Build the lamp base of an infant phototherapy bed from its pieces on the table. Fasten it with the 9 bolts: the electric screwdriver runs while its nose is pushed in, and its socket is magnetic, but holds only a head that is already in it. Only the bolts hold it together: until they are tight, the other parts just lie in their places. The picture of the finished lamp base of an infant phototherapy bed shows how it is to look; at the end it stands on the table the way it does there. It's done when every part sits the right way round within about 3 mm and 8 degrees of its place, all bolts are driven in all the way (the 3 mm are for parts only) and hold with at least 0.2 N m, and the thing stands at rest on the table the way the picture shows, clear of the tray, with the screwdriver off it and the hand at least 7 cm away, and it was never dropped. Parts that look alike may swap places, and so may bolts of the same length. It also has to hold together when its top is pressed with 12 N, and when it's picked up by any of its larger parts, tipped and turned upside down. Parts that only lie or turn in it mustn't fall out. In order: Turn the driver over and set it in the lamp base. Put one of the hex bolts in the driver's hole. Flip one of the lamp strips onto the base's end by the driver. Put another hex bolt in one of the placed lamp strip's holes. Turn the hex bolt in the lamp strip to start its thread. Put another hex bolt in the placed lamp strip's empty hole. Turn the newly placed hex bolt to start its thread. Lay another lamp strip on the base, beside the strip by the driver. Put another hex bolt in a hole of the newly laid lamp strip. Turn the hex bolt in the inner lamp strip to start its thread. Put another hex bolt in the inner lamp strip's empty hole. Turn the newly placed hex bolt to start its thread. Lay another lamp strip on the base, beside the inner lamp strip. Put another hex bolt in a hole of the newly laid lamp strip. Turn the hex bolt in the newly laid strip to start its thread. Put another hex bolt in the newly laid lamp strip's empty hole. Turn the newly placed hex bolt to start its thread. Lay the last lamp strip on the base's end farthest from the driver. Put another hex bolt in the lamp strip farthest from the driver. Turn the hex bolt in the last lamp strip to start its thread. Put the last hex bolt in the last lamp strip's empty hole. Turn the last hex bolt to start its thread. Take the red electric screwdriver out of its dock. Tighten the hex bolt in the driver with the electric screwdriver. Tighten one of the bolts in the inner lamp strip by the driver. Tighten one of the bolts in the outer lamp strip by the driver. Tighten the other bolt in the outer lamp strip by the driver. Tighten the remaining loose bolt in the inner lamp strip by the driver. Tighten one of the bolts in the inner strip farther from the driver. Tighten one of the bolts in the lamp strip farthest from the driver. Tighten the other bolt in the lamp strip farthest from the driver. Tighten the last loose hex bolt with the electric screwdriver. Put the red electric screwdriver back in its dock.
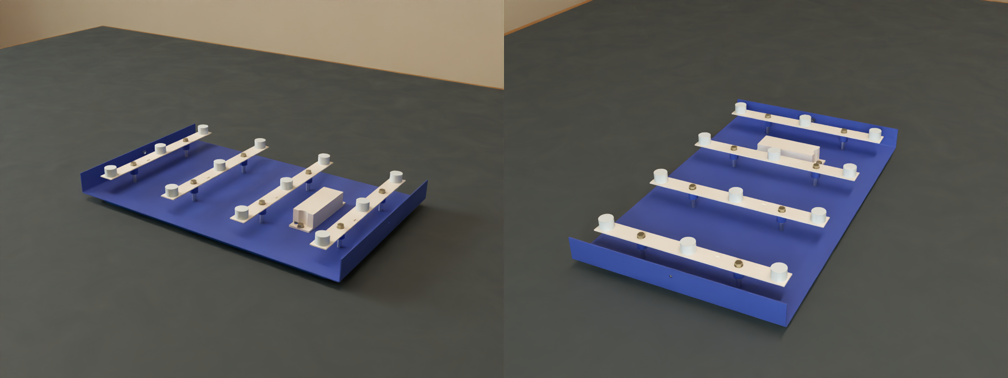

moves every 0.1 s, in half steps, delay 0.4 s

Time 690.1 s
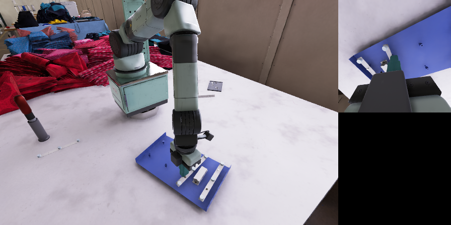C535 R511627340500600500439500580000e504501386

hold
hold
hold
hold
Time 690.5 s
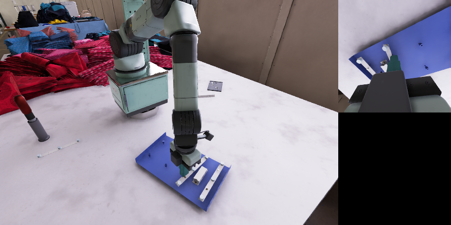C535 R511627340500600500439500579000e504501386

hold
hold
hold
hold
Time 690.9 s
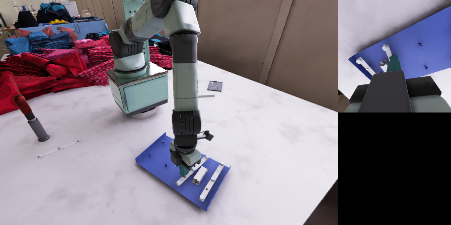C535 R511627340500600500439500580000e504501386

hold
hold
hold
hold
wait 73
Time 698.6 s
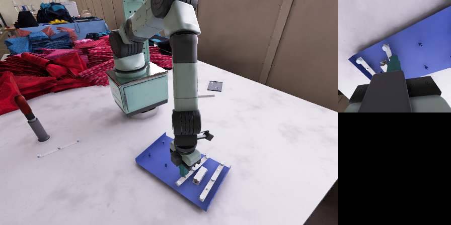C535 R511627340500600500439500580000e504501386

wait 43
R500502500
hold
hold
hold
R500504500500498500500
R500504500500496500500
R500502500500494500500
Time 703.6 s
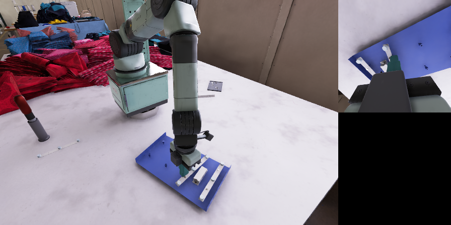C535 R511627340500600500439500580000e504501386

R500500498500492500500
R500502498500492500500
R500502498500492500500
R500502498500492500500
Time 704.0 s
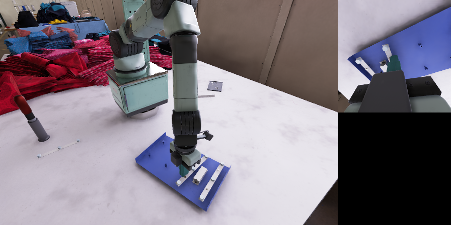C535 R510628340500600500438500578000e504502386

R500502498500494500500
R500502498500494500500
R500502498498492500500
R500502498498492500500
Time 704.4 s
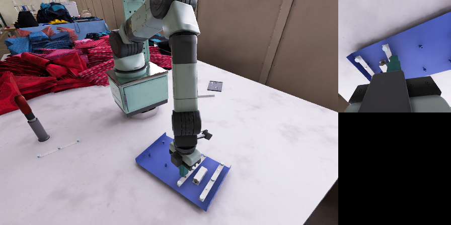C535 R510628340500600501434500575000e503502385

R500502498500492500500
R500502498500494500500
hold
hold
